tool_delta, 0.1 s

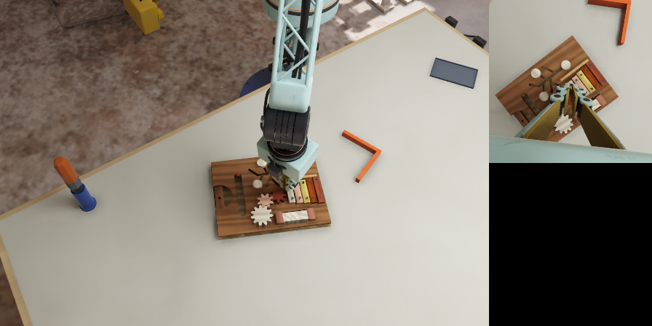R 105 1022 611, 8 98 17, 79 4 -61, 6. Base. Camera 1103, -1 83 55, 100 1 0

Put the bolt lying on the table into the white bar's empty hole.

R498500510499500500495 B500500500
